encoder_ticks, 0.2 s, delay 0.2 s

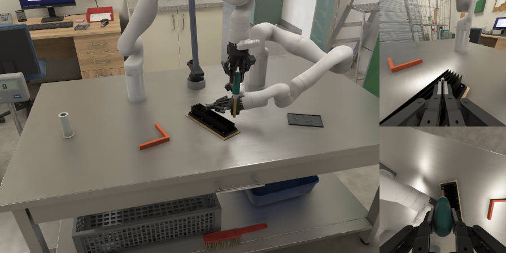R joints 39 38 -6 62 3 80 -30, 482 51 255, -1 1 -100, 25 -97 -1, 31. L joints -30 95 -68 104 10 36 103, 358 -14 68, -41 -87 -26, -90 43 0, 2. Camera 1579 -364 778, -82 17 -54, 21 98 -2
2492,2483,1985,2750,2080,2961,1712,31,1711,3134,1278,3234,2162,2456,3221,2

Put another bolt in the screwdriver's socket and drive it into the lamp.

2492,2482,1985,2749,2080,2962,1712,0,1705,3121,1274,3243,2159,2460,3214,1
